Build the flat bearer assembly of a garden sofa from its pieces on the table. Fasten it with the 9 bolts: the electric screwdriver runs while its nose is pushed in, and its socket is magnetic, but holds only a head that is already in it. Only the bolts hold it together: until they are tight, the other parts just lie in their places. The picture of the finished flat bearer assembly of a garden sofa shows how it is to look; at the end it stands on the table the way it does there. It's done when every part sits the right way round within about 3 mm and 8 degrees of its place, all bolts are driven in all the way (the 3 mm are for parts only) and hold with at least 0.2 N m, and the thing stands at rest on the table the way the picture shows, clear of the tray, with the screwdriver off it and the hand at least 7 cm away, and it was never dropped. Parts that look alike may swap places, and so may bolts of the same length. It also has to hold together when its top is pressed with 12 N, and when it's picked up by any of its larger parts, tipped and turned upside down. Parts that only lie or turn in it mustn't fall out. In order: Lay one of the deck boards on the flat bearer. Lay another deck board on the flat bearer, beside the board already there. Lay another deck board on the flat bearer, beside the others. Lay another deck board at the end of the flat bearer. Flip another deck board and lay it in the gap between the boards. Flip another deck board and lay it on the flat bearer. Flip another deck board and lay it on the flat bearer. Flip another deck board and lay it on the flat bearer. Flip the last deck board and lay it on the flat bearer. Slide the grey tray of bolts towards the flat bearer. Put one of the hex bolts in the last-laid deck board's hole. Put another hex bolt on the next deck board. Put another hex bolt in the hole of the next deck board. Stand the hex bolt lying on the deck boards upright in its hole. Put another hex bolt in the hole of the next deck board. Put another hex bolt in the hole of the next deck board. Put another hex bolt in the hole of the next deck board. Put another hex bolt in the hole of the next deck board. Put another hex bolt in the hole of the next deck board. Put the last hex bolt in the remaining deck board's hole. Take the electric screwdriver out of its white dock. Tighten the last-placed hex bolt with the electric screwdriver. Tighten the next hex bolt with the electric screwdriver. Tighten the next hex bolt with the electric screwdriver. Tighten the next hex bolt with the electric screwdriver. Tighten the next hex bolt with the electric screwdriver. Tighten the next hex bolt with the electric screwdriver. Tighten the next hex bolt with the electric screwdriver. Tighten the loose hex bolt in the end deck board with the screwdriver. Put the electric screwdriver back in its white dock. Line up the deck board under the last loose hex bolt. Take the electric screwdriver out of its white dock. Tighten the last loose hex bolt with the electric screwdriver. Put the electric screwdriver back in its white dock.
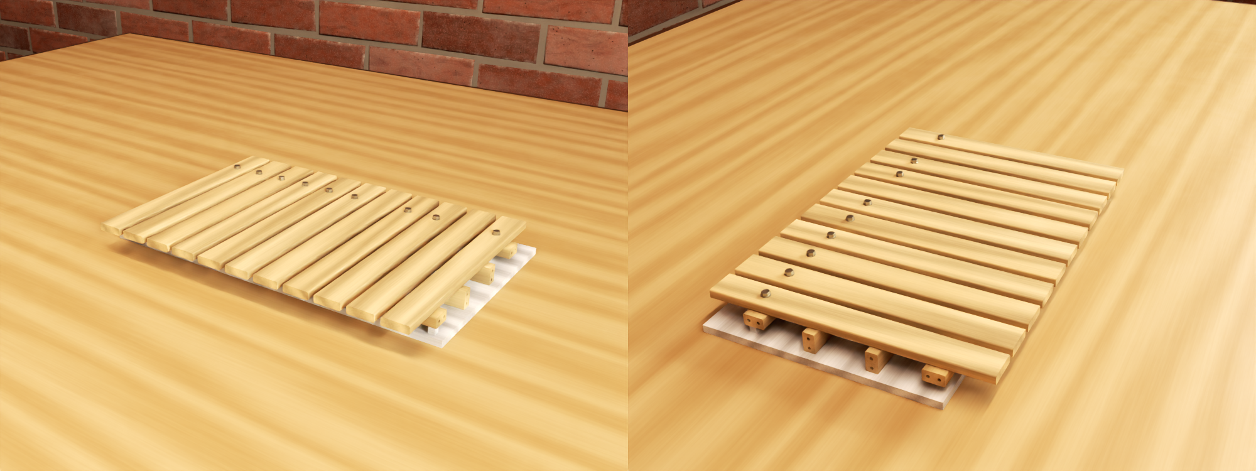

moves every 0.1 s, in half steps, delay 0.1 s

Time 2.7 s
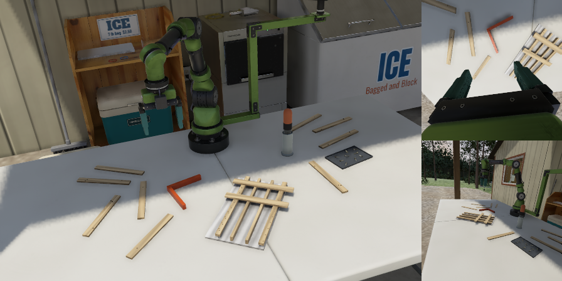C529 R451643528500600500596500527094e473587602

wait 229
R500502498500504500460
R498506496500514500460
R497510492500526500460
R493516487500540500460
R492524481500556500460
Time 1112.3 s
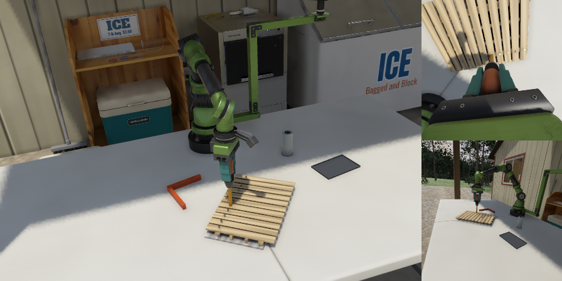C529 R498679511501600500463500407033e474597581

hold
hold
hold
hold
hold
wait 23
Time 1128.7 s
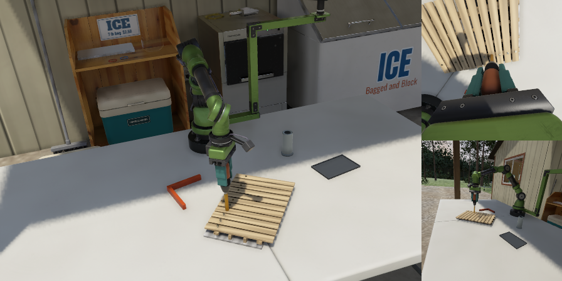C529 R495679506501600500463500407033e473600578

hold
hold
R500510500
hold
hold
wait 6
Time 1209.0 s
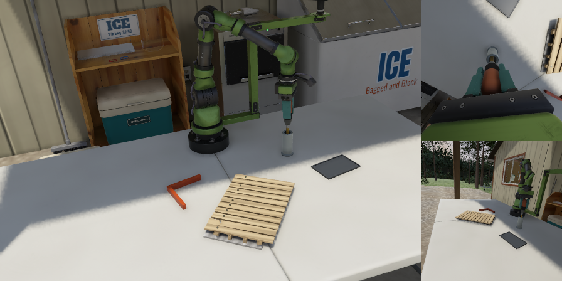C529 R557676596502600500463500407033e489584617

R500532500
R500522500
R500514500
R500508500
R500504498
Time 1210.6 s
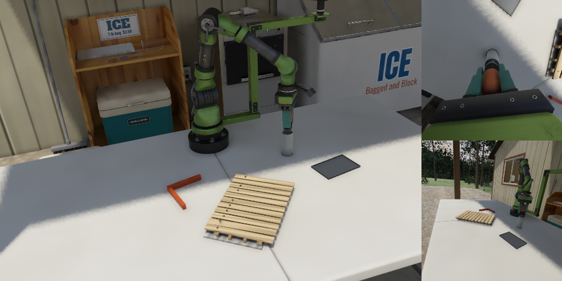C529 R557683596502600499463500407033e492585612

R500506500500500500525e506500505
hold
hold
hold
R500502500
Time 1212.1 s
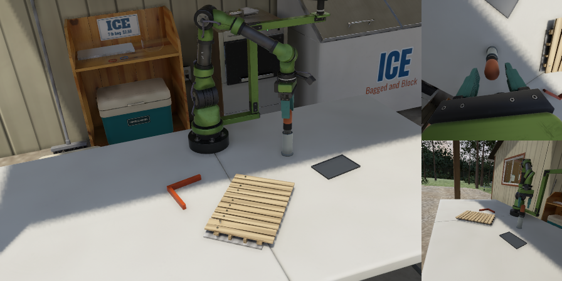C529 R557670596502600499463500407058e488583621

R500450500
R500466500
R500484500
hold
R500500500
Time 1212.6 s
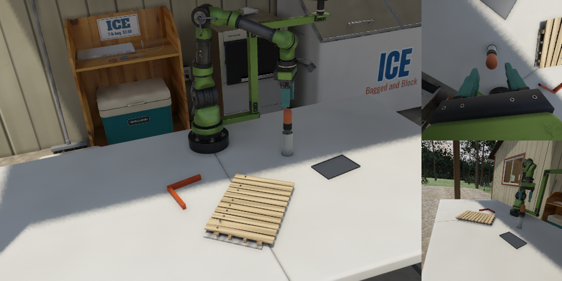C529 R557660596502600499463500407058e486583626

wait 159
R498498496500500500477
R493498485
R485496470
R477494451
R470492435
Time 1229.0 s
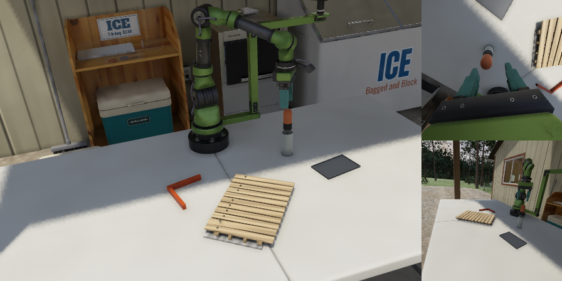C529 R554659591502600499463500407058e485583626

R462492422
R456494413500500502500
R457496407
R457500407
R457506409
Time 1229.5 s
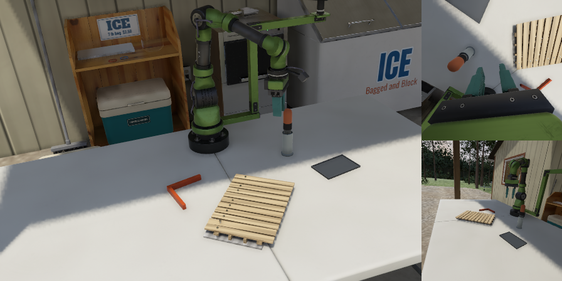C529 R542658566501600500463500407035e486583618

R456512413
R456516413
R458522413
R458528413500502502500
R458532413
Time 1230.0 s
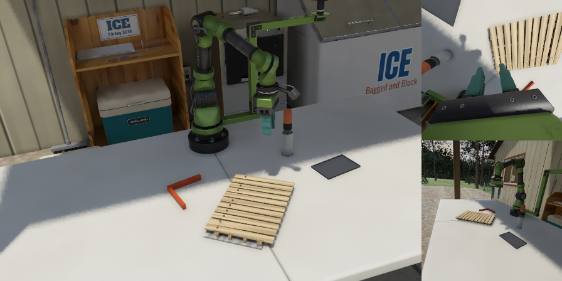C529 R531663542501600500463501407035e486586603

R458538413
R460542414
R462544416e489534431
R462546418
R462550422
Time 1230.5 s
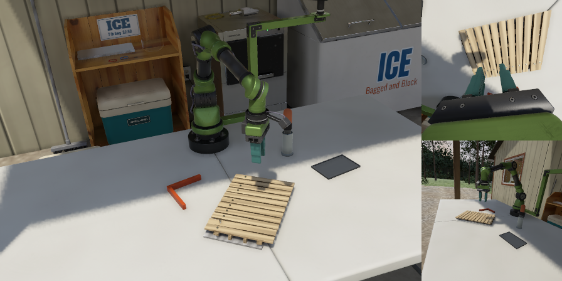C529 R520675518500600500463501407035e485595584

R463554426
R465556426
R465556426
R465556426
R465554432
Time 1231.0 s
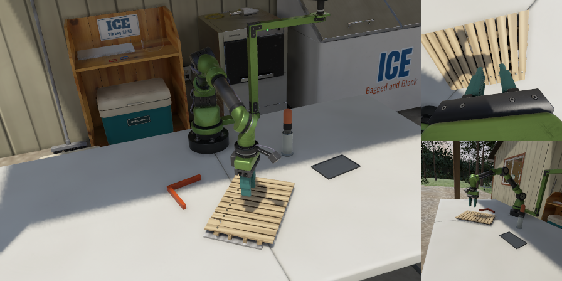C529 R510690498500600500463500407035e484610567

R470550443
R477542453
R485528466498500502500
R494514479
R499504492
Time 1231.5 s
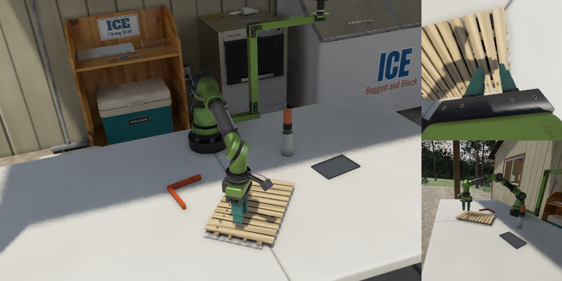C529 R504699487499600500463500407035e484621559

hold
hold
R500500500
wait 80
R498500500500500500465
R494500501
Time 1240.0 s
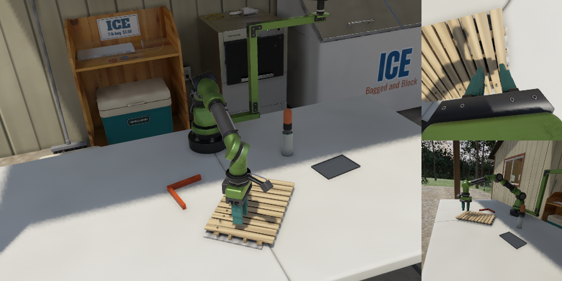C529 R504700486499600500463499407035e484622559

R490502503
R483506506
R479508508500498500500
R475508508
R475510508500498500500
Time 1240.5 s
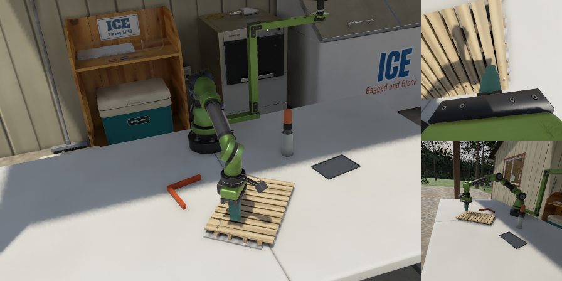C529 R499701488500600500463499407000e481620560

R477510508
R479510508502498500500e480498502
R485514507
R490518503
R496516502
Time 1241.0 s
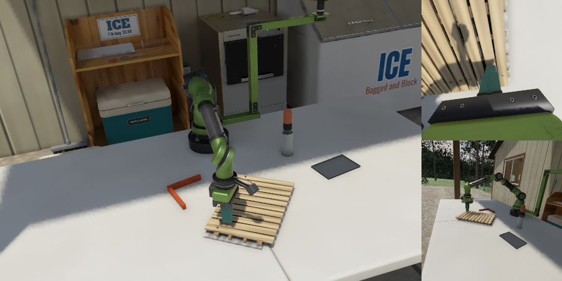C529 R494705489499600500465500406000e477620560

R498514500
R500510500
R502506502
R502504504500502500500
R501504506
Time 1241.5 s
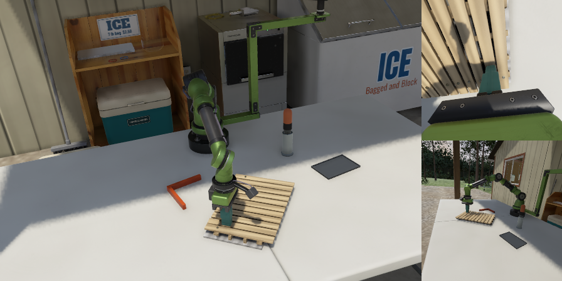C529 R494707490499600500464500407000e477620560

R501504506500504500500
hold
R502502502
R502502502500502500500
hold
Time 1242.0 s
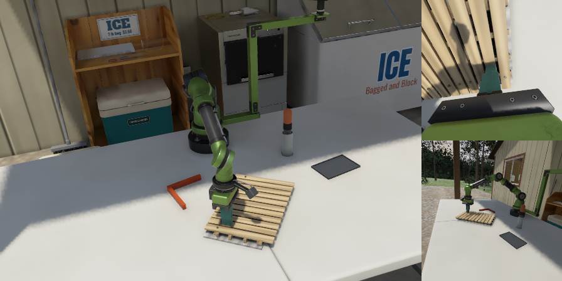C529 R494707491499600500462500408000e477619560

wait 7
R500498500
R502494498
R506486497
R513478495500500500535
R521476490
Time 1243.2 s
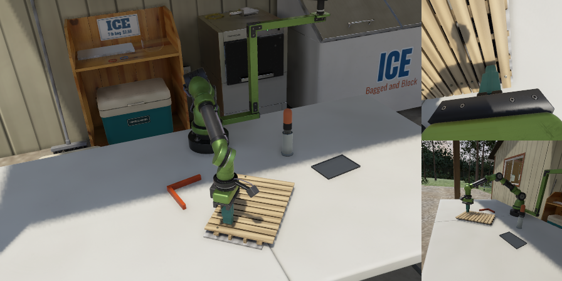C529 R495705490499600500462500408000e478619560

R527478489
R527484489
R523488490
R513494493
hold
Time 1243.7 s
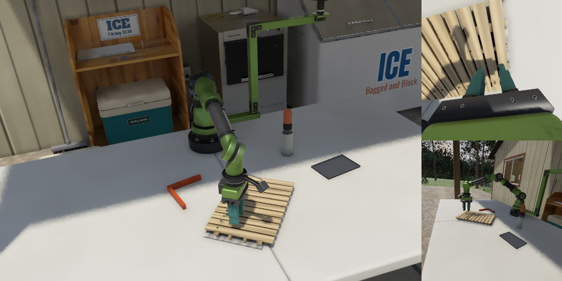C529 R502700487499600500462500408035e482621559

R500500500
hold
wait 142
R502498502500498500523
R505494509500494500500
R510490517500490500500
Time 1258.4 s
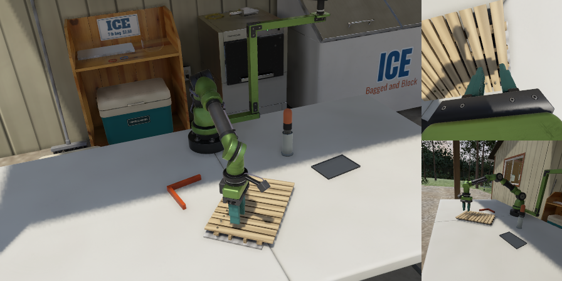C529 R502700488499600500463500407035e482620559

R519482534500482500500
R525474553500476500500
R531464567500468500500
R537460576500464500500
R538458578500462500500
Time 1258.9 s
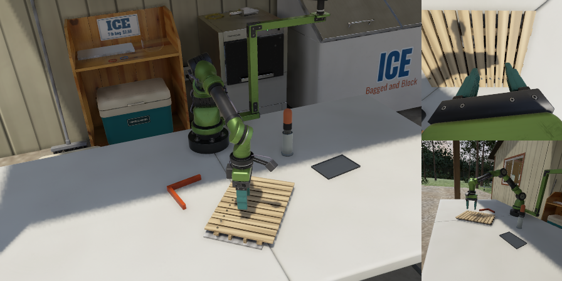C529 R510692503500600499488499401058e482606570

R538456578502462500500e495452554
R538458578502462500500
R538460578502462500500
R542462583502460500500
R542462585502460500500
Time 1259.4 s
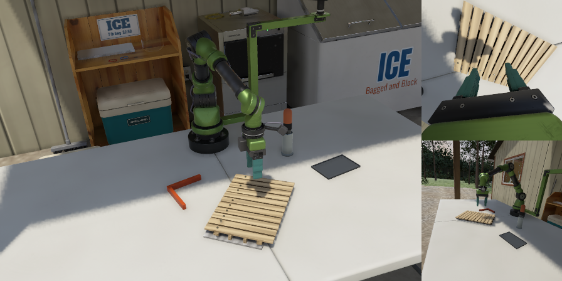C529 R521681525500600499525499403058e482594586

R542464583502460500500
R544468581502460500500
R544470579502460500500
R544470579500460500500
R544472581500460500500
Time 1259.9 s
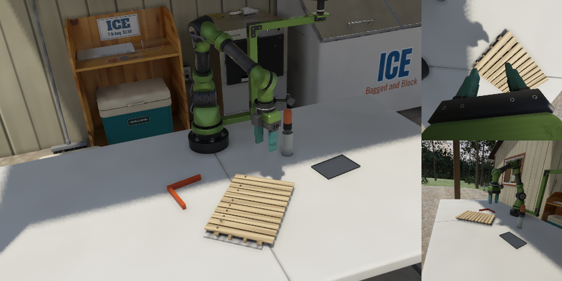C529 R532672548500600499560500420058e484586602

R542474583502460500500
R542476585502460500500
R544476587502460500500
R544478587502458500500
R544482587500458498500
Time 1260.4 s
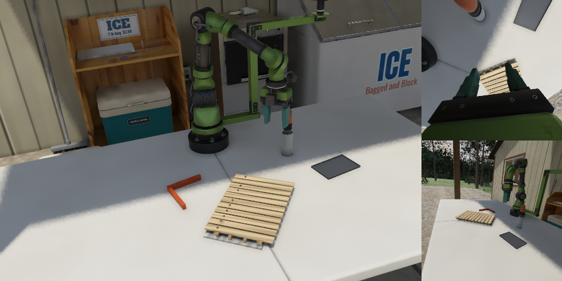C529 R544665571500600500586500449058e486583617

R544482585500460500500
R544482581502460500500
R539484574502464500500
R532486565500470500500
R521490546500478500500
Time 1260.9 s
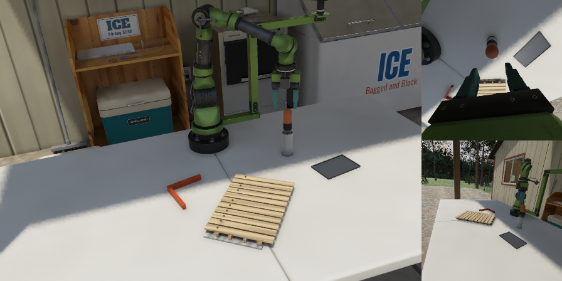C529 R554661591500600500598500479058e486583623

R513494527502486500500
R507498513502492498500
hold
R500500500500500500500
hold
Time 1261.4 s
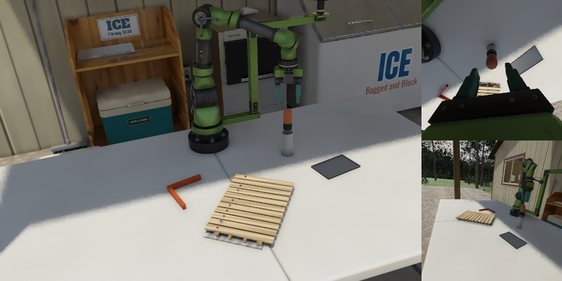C529 R557659596500600500599500489058e486583624

hold
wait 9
R500506500
R500514498
R500526500
R498540502
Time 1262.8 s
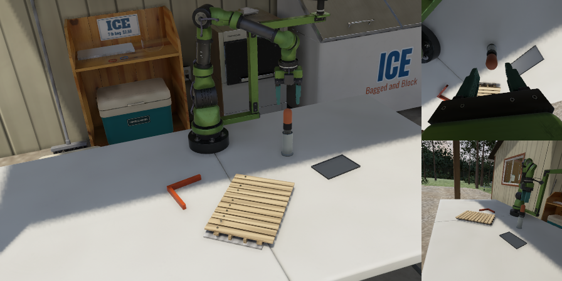C529 R557662596500600500599500489058e487583623

R498552500
R500558498
R500558498e509506455
R498556500
R500546500
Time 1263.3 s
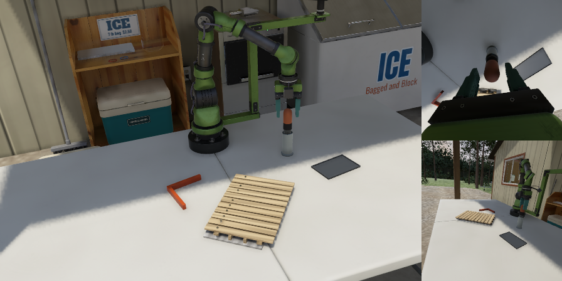C529 R556675596500600500599500489058e489584615

R502534500
R500522500
R500514500
hold
R500502502
